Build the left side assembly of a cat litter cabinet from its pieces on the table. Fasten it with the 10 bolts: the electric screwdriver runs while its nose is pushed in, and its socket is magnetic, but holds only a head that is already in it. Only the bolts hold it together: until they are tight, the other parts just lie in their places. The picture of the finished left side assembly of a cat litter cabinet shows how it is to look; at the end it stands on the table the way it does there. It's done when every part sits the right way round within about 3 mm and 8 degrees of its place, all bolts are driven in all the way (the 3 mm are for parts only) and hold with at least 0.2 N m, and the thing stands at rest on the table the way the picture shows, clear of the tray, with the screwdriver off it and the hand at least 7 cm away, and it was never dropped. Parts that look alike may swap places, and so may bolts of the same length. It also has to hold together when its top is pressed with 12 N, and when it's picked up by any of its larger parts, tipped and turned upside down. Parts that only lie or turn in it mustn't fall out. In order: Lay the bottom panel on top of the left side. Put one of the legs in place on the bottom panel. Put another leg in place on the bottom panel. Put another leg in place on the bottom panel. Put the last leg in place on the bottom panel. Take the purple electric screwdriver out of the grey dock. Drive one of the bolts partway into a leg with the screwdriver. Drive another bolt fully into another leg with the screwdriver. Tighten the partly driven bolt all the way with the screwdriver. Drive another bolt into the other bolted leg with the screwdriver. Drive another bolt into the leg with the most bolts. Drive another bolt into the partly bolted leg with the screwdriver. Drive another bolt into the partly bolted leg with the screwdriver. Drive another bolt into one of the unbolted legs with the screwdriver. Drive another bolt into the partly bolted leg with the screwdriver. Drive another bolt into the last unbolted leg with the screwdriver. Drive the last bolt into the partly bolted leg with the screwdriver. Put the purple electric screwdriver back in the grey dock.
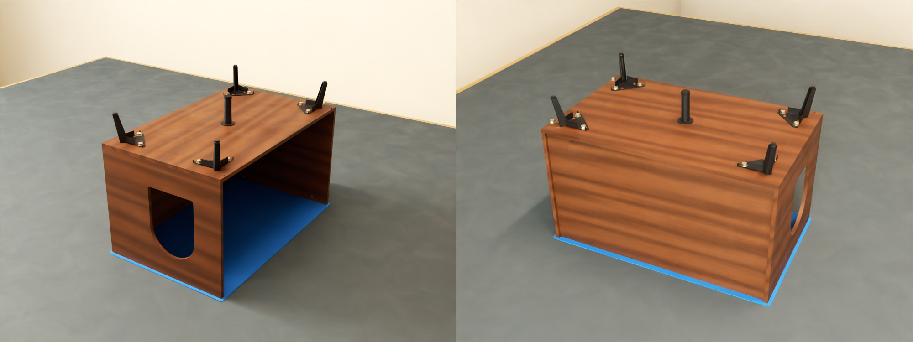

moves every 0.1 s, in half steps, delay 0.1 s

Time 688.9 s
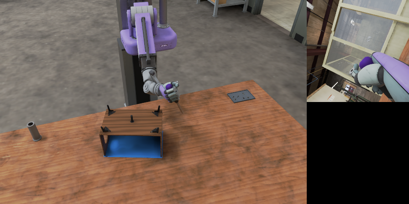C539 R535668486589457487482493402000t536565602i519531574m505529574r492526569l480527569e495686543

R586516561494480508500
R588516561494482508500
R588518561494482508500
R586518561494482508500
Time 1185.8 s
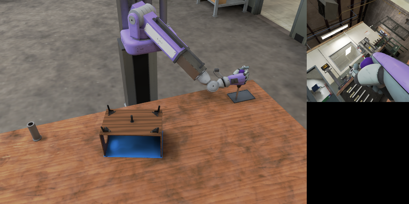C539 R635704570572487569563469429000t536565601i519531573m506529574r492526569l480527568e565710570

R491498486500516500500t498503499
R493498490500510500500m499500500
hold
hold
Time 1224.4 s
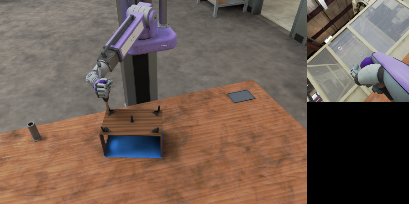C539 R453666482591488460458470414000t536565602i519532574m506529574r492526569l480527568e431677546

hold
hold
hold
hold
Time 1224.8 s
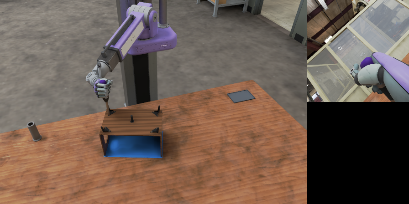C539 R453666482591488460458470414000t536565601i519532574m506528574r492526569l480527568e431677546

Rr499503484l502500486
hold
Ri501499494
hold
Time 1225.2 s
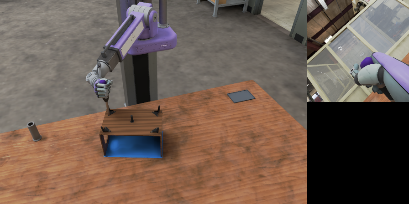C539 R453666482591488460458470414000t536565601i519532574m506528574r492526569l480527568e431677546

Rm499501500
hold
hold
hold
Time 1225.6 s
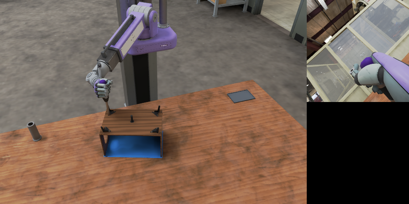C539 R453666482591488460458470414000t536565601i519532574m505529574r492526569l480527568e431677546

hold
Rt498502499m501500499
hold
hold
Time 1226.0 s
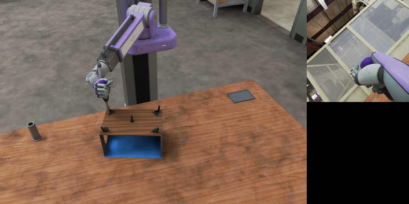C539 R453666482591488460458470414000t536565601i519532574m505529574r492526569l480527568e431677546

R500502500
R500496498500500500500
R500494498t498503499
R500496500
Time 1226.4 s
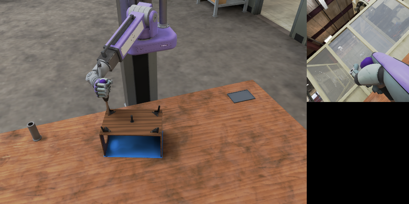C539 R454666482591489460458470414000t536565601i519532574m506529574r492526569l480527568e431676546

R500498502498500500500m500499499
hold
R500500500
R500502500500500498500i501498494
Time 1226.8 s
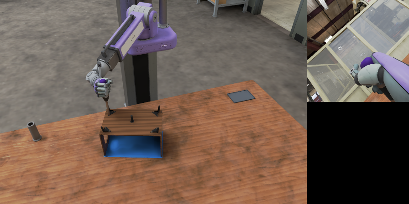C539 R454665482591488460458470414000t536565602i519532574m506528574r492526569l480527568e431676546

R500506500
R500508502m500500499
R500508502l503501485
hold
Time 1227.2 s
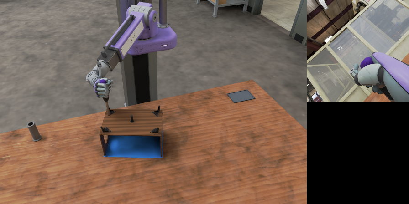C539 R454666482591488460459470414000t536565602i519531574m506528574r492526569l480527568e431677546

R500504500498502498500i501499494
hold
hold
hold
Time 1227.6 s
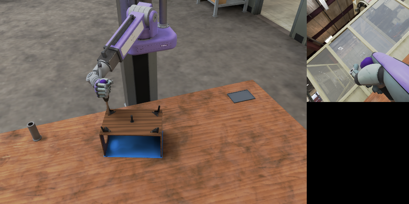C539 R454666482591488460458469415000t536565602i519531574m506528574r492526569l480527568e431677547

R498500500500500498500m500501499
R498498498502500498500
R498496498l502500486
R500496500500500500500
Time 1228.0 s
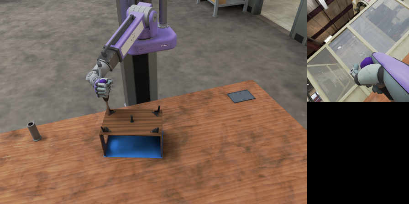C539 R454666482591489459458470414000t536565602i519531574m506529574r492526569l480527568e431676547

Ri501500494
Rm500500499
hold
hold
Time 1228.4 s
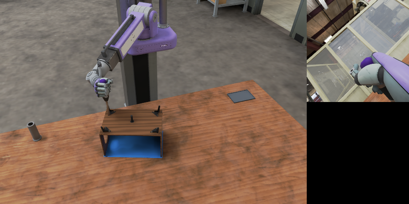C539 R454665482591489460458470414000t536565602i519532574m506529574r492526569l480527568e431676547

hold
Rr500503484
Rm500499499
hold
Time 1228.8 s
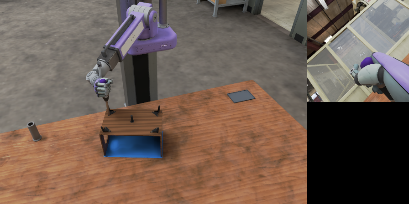C539 R454665482591489460458470414000t536565602i519532574m506529574r492526569l480527568e431676547

hold
Rt498503498
R502500498
R508502492504500504500i500499494
R513506483511500509500
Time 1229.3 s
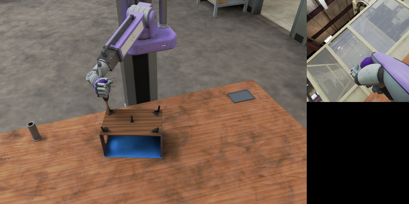C539 R454665482591489459458470414000t536565601i519532574m506529574r492526569l480527568e431676546

R521510475517500515500m500500499
R528514468521500519500
R532518466521500521500
R534522468521500521500i501499494
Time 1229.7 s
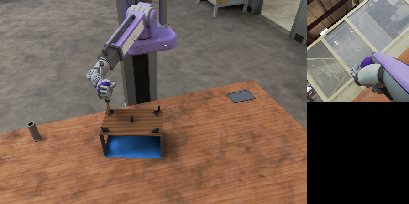C539 R459668476591504459461477411000t536566601i519532573m505529574r492526569l480527568e435670542

R534526468523500521500
R532526468523502521500
R528526468521502519500
R523524473519502517500r499503484
